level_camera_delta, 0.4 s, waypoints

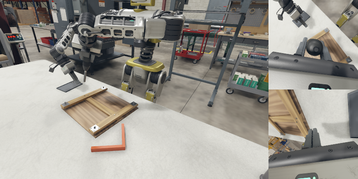R -344 399 796, 49 86 -15, -63 47 61, 2. L -216 199 654, -28 75 61, 96 26 13, 36. Base. Camera 481, 2 48 88, 100 -4 0

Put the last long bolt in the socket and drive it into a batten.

R532490455529551459498 L500499500501498501490 B499500500
